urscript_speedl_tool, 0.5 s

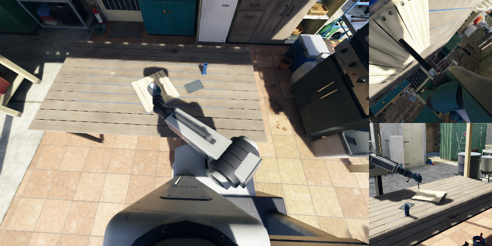R -182 702 564, 31 5 95, -93 21 29, 0, tips 35 66 101, 18 32 75, 5 29 74, -8 26 68, -20 27 69. Base. Camera 884, 0 93 36, 100 0 0

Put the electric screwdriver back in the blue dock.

speedl(in_tool([-0.081, -0.097, 0.137, 0.39, 0.04, 0.05]), a=5)
rq_move(255)
set_thumb([0.000, -0.001, 0.002])
set_index([0.000, 0.000, 0.000])
set_middle([0.000, 0.000, 0.000])
set_ring([0.001, 0.000, -0.002])
set_little([0.000, 0.000, 0.000])
set_base([0.000, 0.000, 0.000])
